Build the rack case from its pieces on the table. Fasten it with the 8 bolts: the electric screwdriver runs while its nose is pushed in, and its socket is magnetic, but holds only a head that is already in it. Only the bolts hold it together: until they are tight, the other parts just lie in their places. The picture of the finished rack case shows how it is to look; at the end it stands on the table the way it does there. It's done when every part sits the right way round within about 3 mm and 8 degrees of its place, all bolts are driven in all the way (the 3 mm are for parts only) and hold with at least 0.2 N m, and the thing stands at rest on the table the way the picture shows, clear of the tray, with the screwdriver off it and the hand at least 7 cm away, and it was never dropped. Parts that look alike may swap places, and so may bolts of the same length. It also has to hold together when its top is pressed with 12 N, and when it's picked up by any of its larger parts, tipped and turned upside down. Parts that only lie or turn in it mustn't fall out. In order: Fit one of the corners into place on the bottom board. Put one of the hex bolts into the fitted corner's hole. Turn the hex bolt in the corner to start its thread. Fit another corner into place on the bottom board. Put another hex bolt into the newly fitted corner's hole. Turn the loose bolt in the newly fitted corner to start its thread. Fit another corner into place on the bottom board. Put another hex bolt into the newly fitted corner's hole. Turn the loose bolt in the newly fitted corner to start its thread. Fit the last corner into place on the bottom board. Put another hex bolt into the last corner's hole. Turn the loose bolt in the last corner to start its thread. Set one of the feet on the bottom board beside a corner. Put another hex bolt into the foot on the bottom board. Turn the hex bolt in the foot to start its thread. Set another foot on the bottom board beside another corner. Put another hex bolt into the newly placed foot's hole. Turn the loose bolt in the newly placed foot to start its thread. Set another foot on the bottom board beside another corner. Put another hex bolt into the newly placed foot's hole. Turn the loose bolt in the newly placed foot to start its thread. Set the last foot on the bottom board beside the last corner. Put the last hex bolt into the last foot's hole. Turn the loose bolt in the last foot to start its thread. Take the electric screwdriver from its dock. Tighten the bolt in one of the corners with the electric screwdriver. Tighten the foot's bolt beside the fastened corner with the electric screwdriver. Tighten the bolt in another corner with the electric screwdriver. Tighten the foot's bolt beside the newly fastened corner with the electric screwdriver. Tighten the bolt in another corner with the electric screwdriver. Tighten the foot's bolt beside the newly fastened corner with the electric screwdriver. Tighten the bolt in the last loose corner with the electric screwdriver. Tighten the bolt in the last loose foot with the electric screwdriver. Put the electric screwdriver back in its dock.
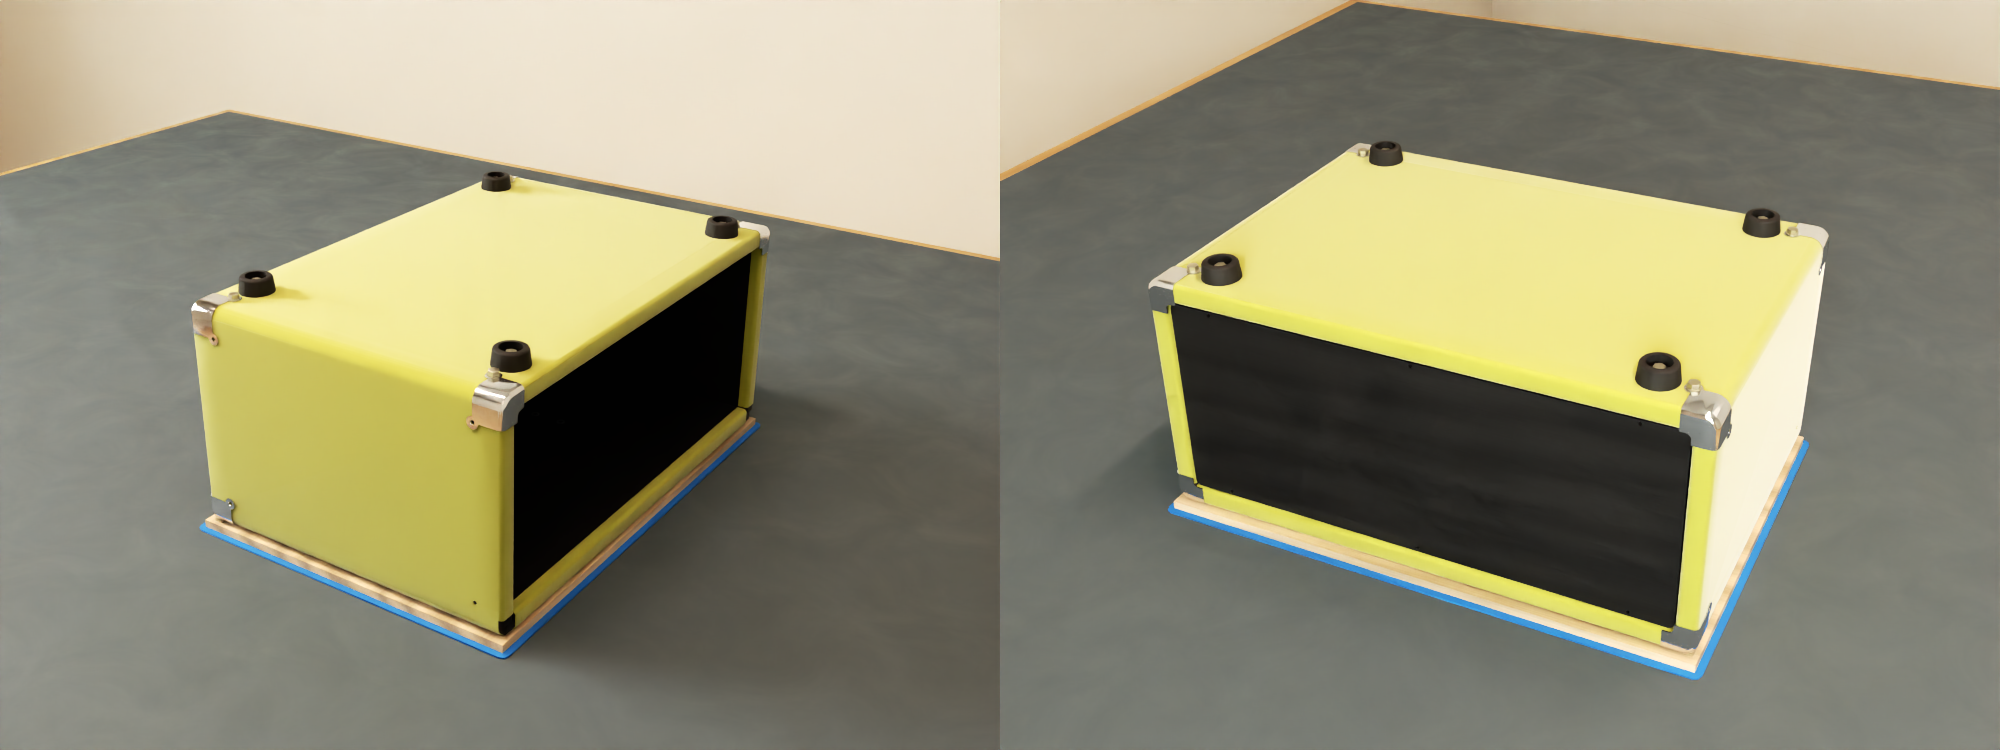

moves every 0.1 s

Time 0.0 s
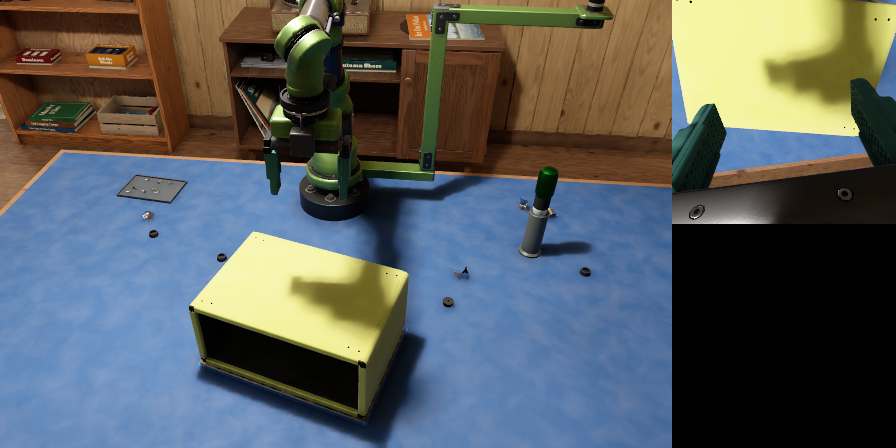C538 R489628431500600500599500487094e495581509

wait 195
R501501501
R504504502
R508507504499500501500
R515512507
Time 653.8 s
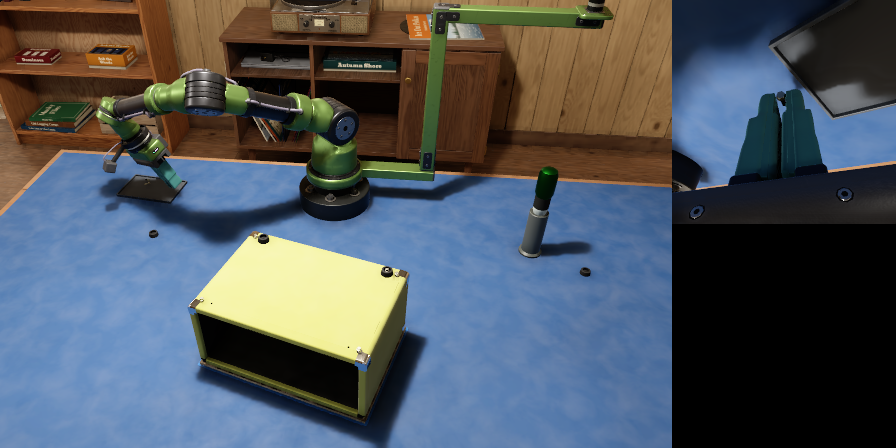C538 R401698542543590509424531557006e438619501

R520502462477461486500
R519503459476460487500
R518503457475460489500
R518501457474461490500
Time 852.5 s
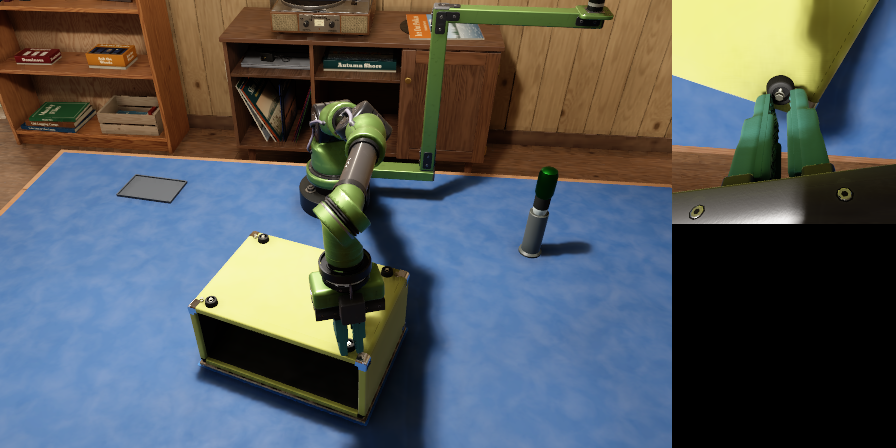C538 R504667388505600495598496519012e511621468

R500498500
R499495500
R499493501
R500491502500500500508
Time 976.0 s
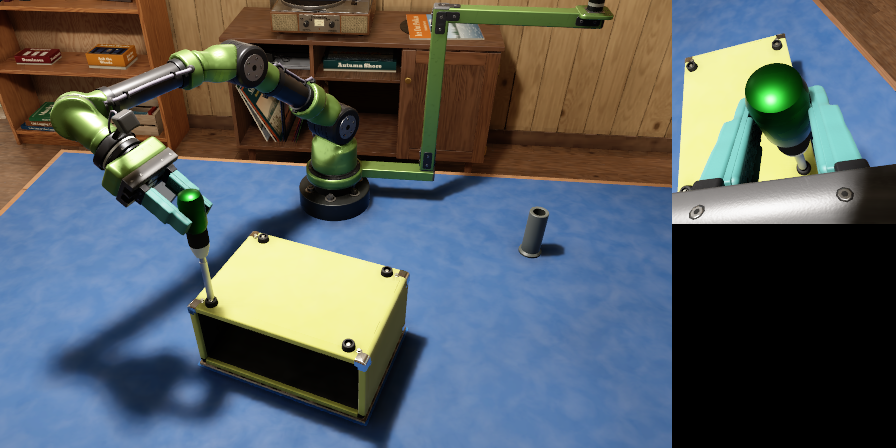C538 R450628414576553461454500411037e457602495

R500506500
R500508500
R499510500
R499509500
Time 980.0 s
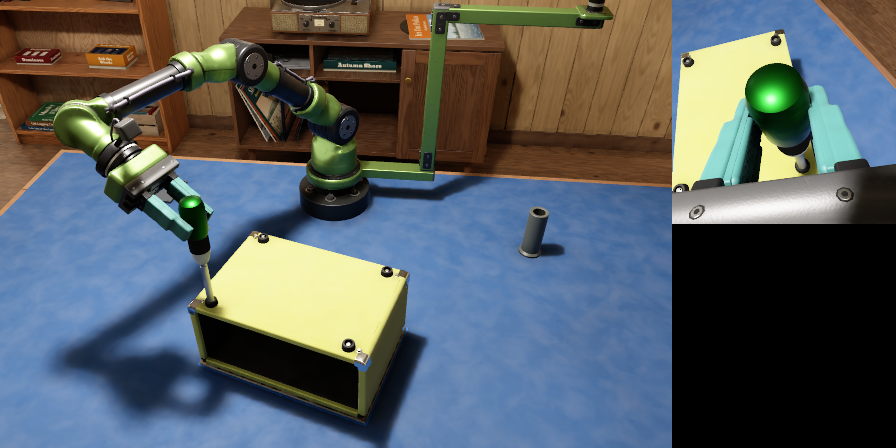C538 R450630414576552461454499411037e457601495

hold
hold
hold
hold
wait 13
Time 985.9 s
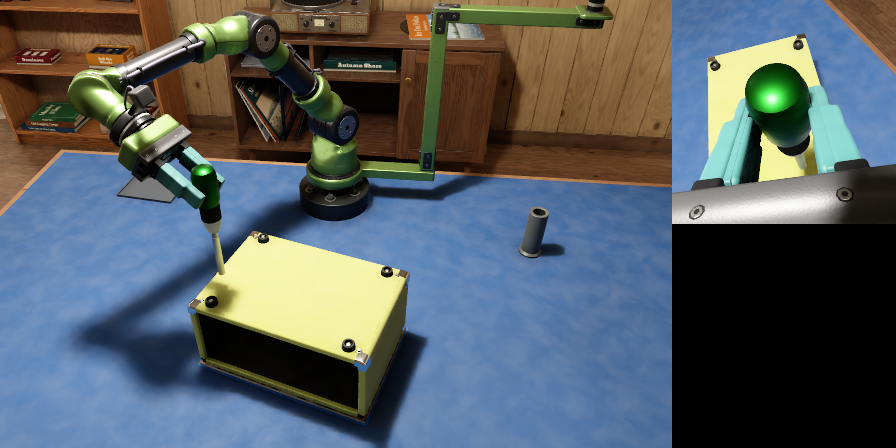C538 R454623426576552461454500411037e463592504

R513496547
R514496549501500501500
R514497548
R512499542
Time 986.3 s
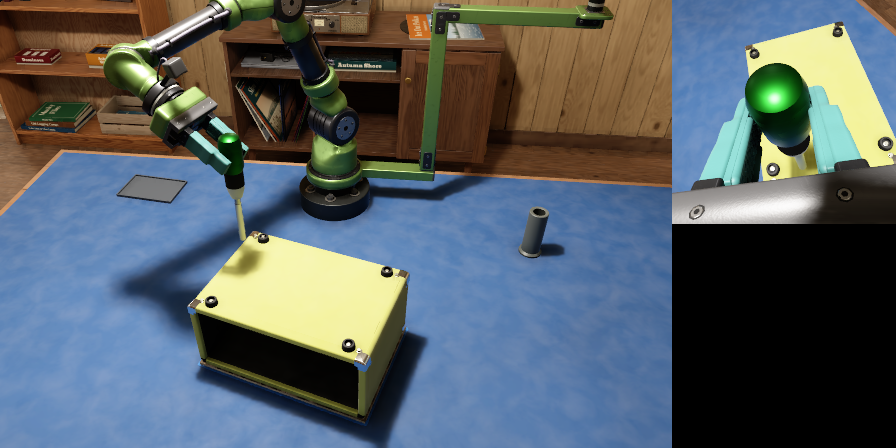C538 R461622446575553460453500412037e474581519

R510502534
R506505523
R503507514
R501506507
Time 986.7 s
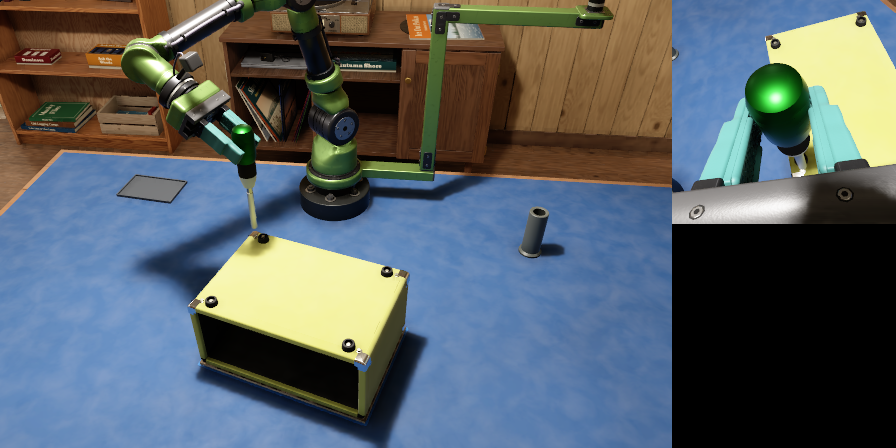C538 R464624455575553461454500411037e480578525

R501504503
R500502501
hold
hold
hold
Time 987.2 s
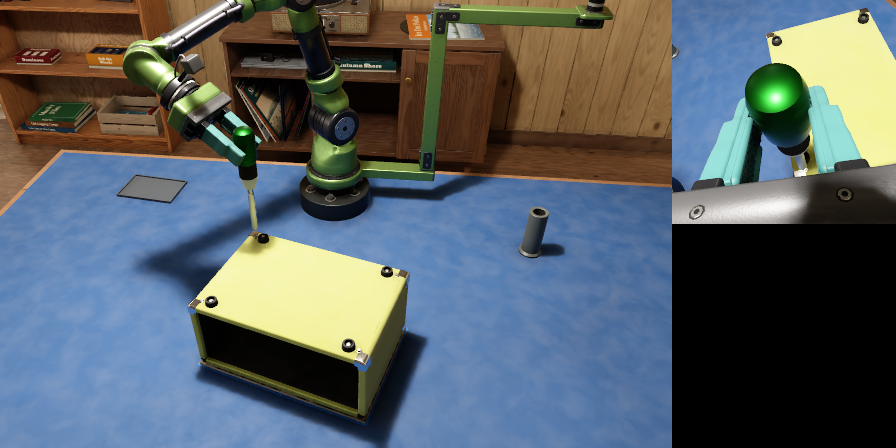C538 R464625456575553461454500411037e480578525

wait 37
R500502500
R499506500
R499506500
R499504500
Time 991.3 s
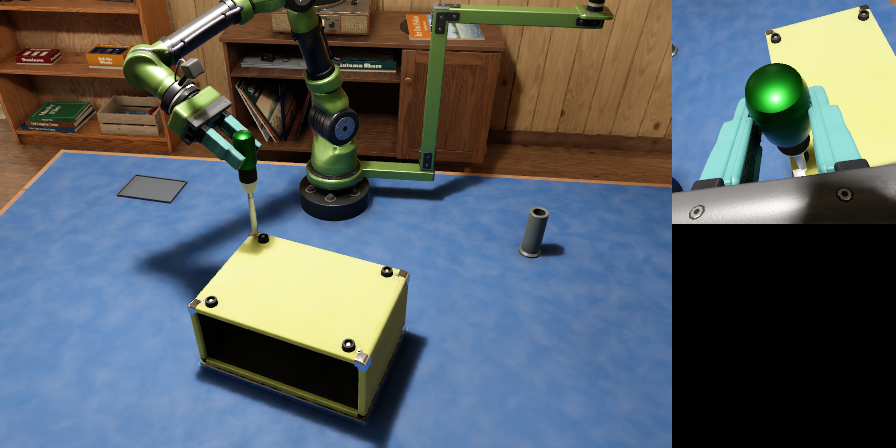C538 R464627456575553461454500411037e480578525

hold
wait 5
R500500500
R500502500
R500505500
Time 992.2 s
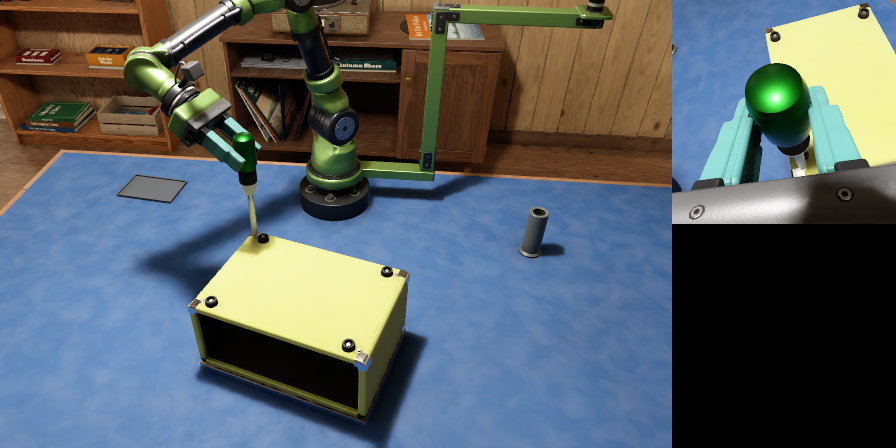C538 R463628456575553461454500411037e479578525

R500507500
R500508500
R500509500
hold
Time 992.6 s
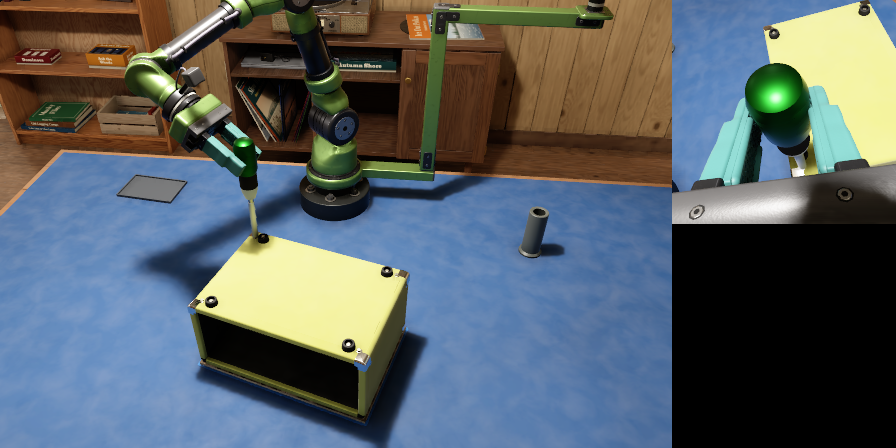C538 R463630455575553461454500411037e479579524

R500505501
R500507501
hold
R500506501
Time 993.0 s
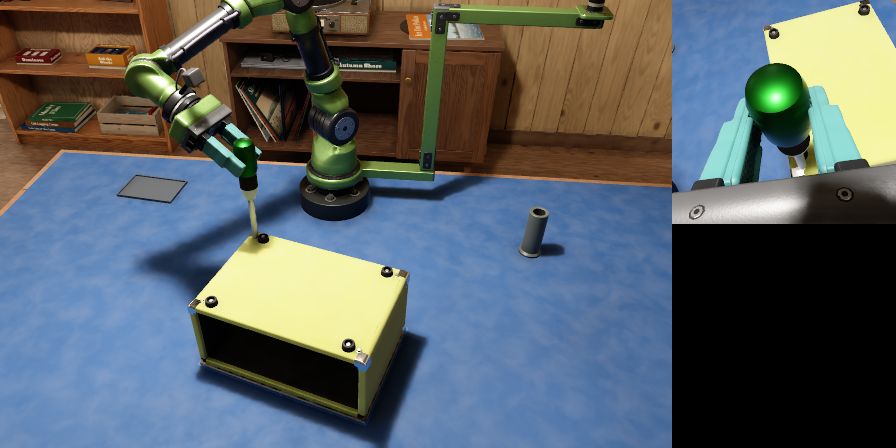C538 R463631456575553461454500411037e479579524

hold
R500506500
hold
R501506500
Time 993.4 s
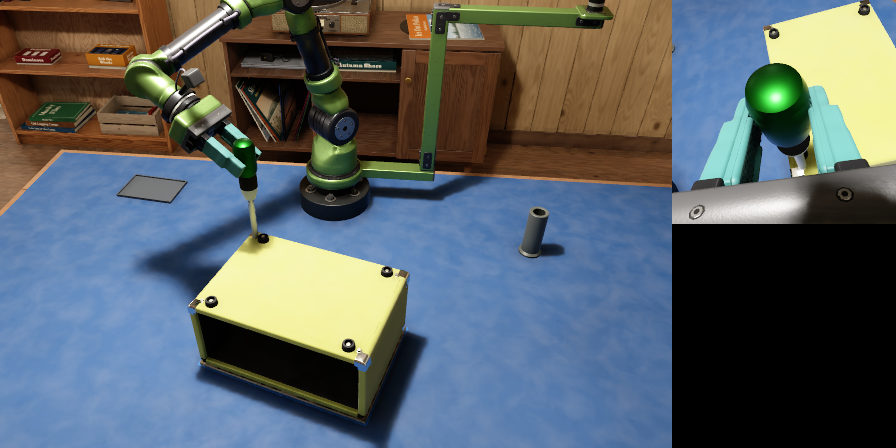C538 R463631456576552461454500411037e479579524

hold
hold
R501506501
hold
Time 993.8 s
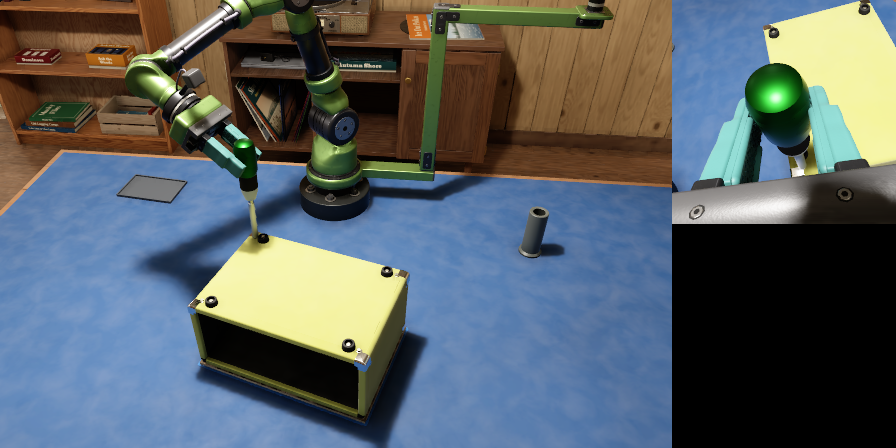C538 R463631456575553461454500411037e479579524

hold
R500506501
hold
hold
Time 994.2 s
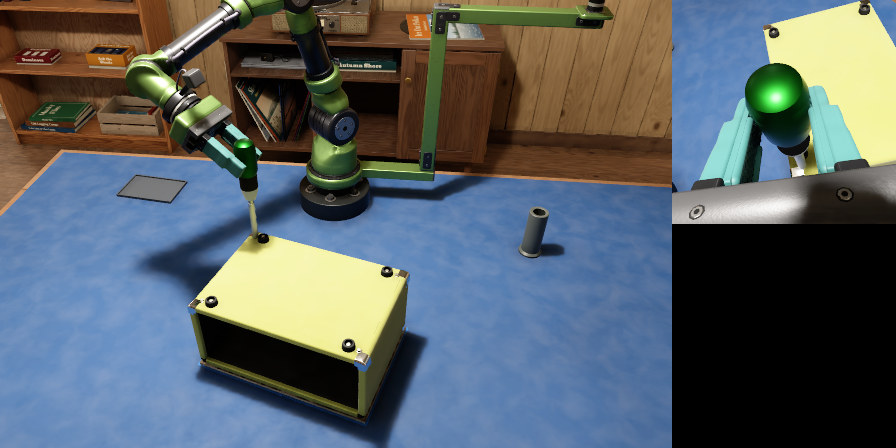C538 R463631456575553461454500411037e479579524

R500506500
hold
hold
hold
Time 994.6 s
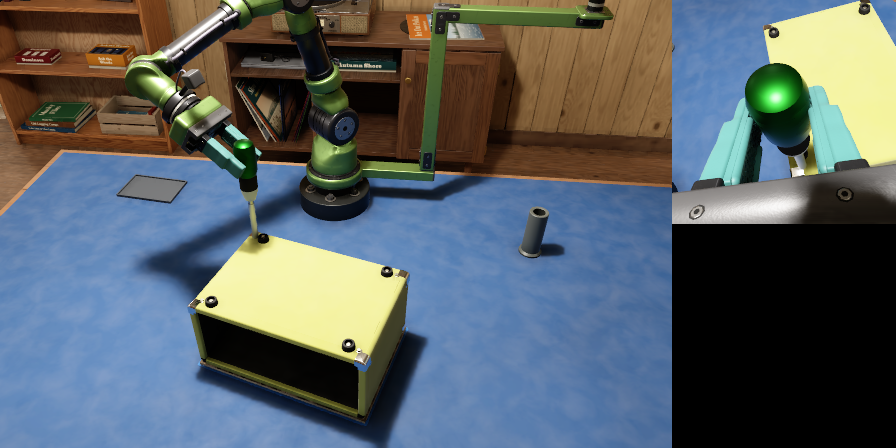C538 R463631456575553461454500411037e479579524

hold
hold
R501506501
hold
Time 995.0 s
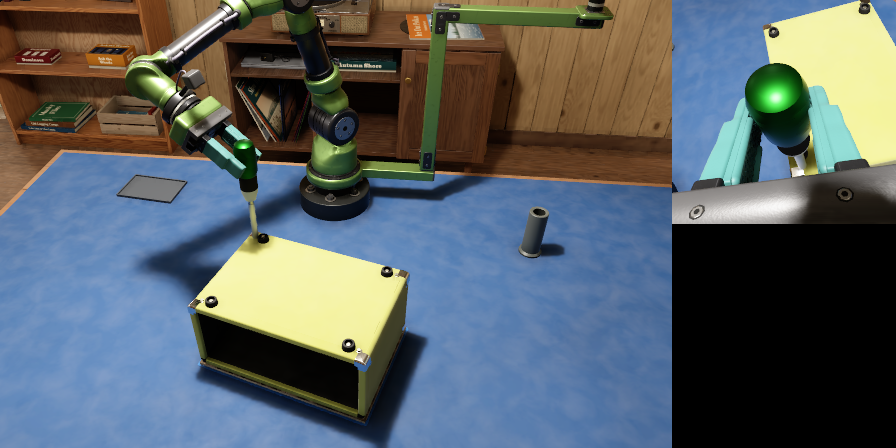C538 R463631456575553461454500411037e479579524

hold
R500506500
hold
hold
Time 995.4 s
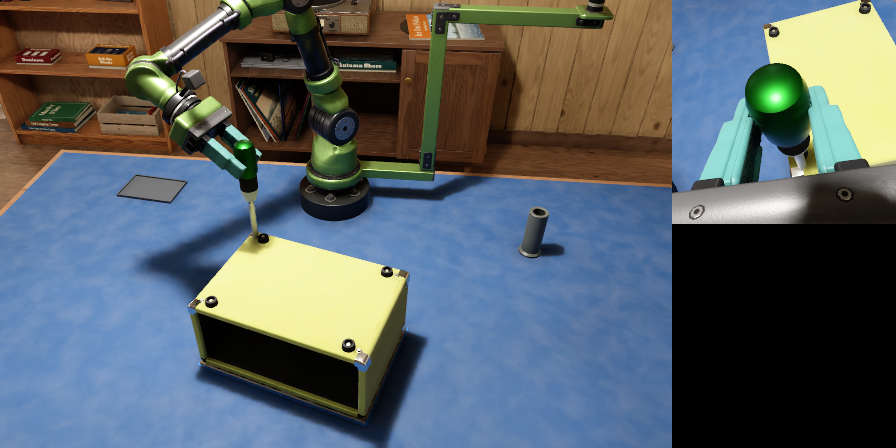C538 R463631456576553461454500411037e478579524

hold
hold
hold
hold
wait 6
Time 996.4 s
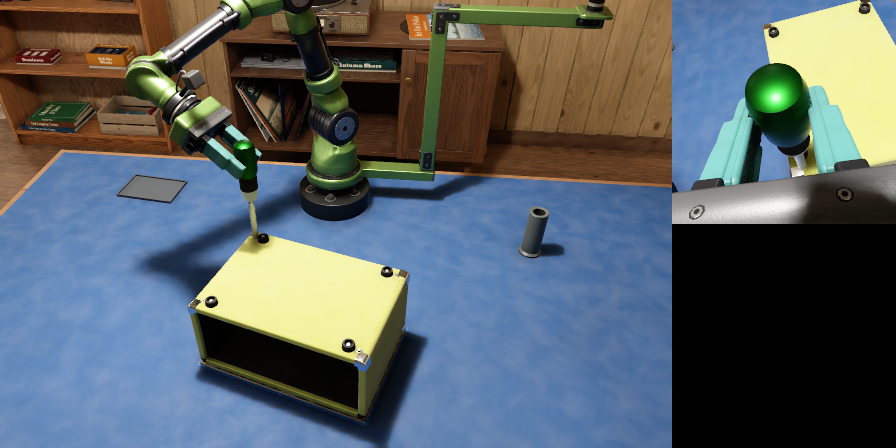C538 R463631456575553461454500411037e479579524

Re506500492
hold
hold
hold
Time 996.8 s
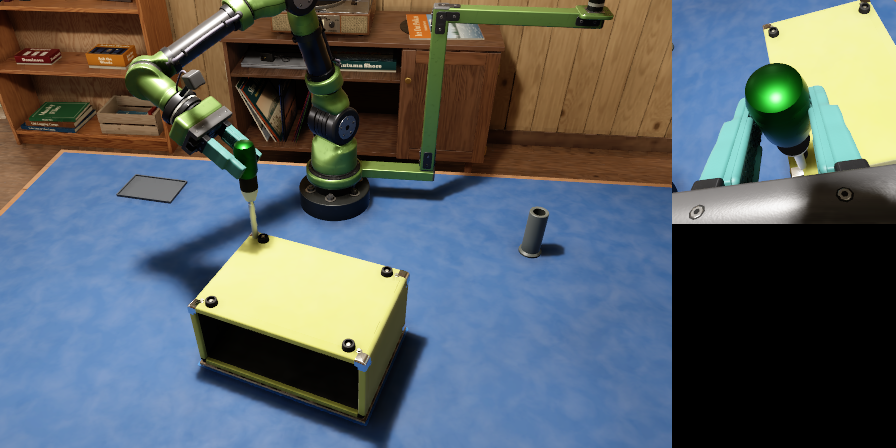C538 R463631456575553461454500411037e480579522

hold
hold
hold
hold
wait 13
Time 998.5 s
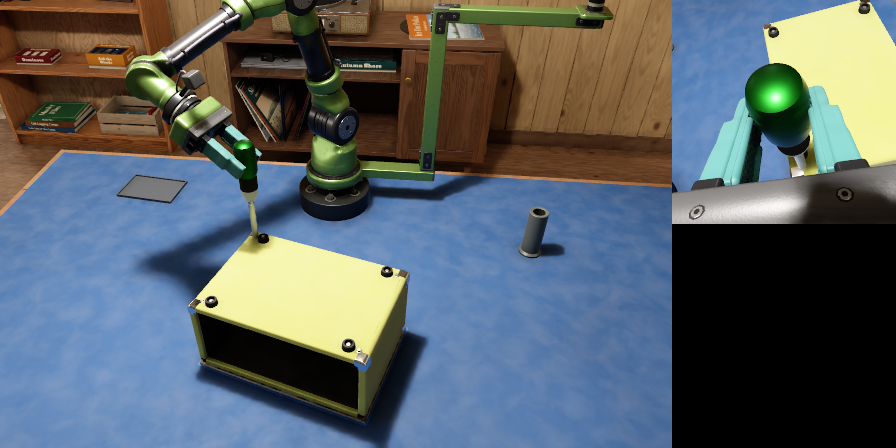C538 R463631456575553461454500411037e480579522

hold
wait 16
R501505500
R501500500
R501496499
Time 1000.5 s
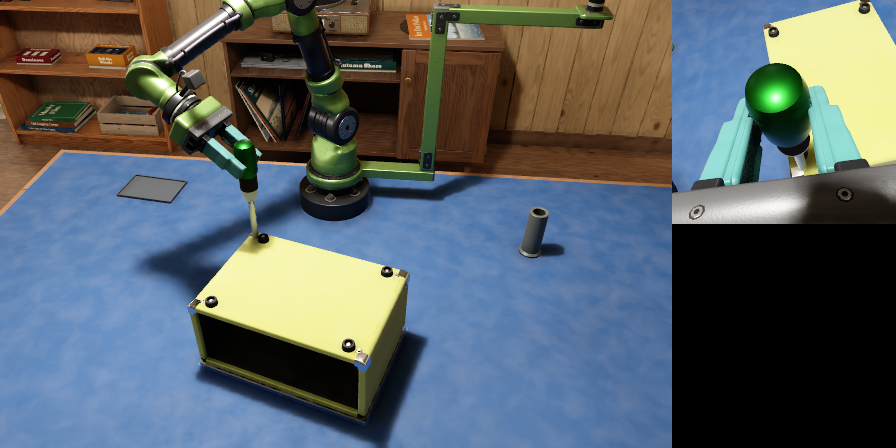C538 R463631455575553461454500411037e480579522

R500494500
R500491500
R501484499
R503484498
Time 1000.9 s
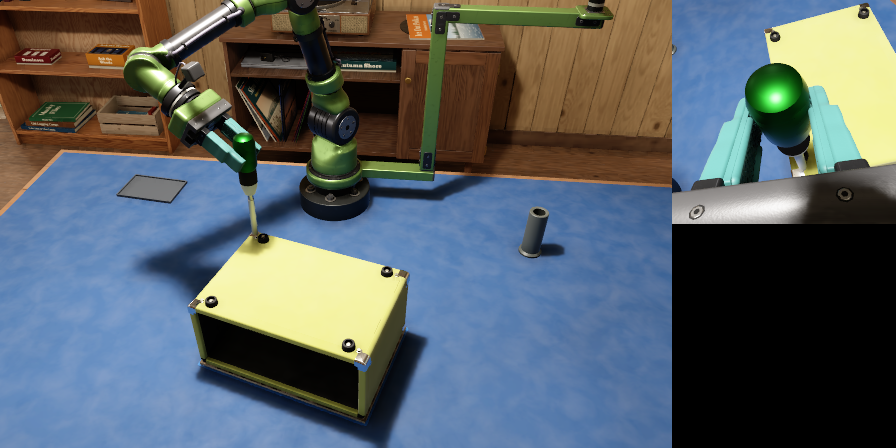C538 R464627455575553461454500411037e481578523

R507489497499500500500
R508493497
R507496497
R505498498
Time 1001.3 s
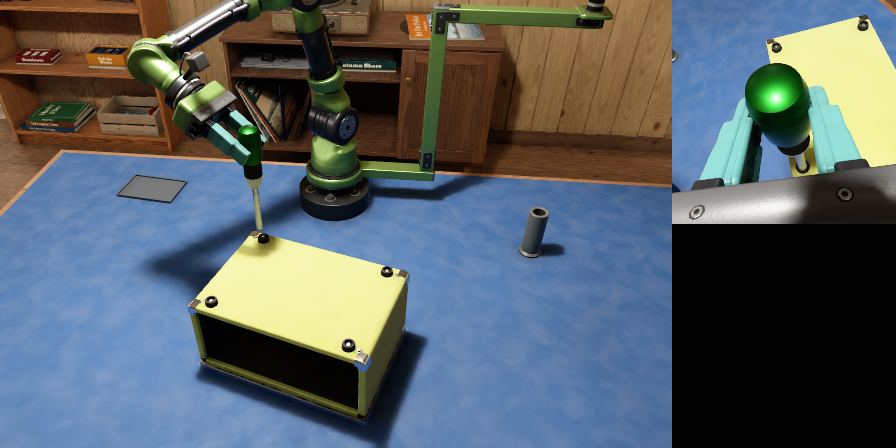C538 R467624454575553461454500411037e483578524

R502499499
hold
hold
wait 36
R501503501
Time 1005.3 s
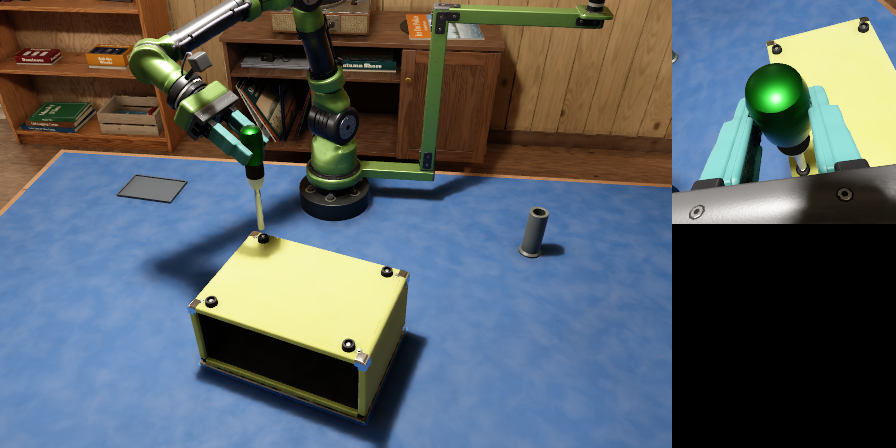C538 R467624454575553461454500411037e483578524

R502507501
R502507501
R500505500
R500502500
